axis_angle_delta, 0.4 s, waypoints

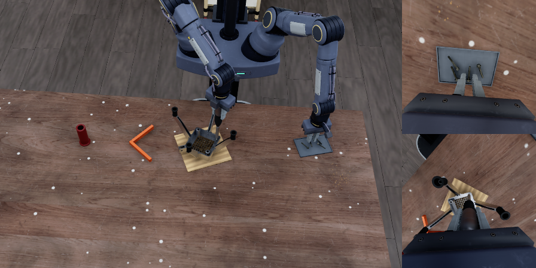R 459 -27 214, 0 0 -100, 57 82 0, 31. L 420 383 33, 0 0 -100, 27 -96 0, 15. Base. Camera 1623 -54 1661, -59 -2 -81, -7 100 2

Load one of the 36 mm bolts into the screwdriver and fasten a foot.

right position: 0.0 0.0 0.1; rotation: -0.06 -0.28 -0.96 0.1; gripper: 0.0
left position: 0.0 0.0 -0.4; rotation: 0.04 -0.20 0.98 0.1
base: 0.0 0.0 0.0
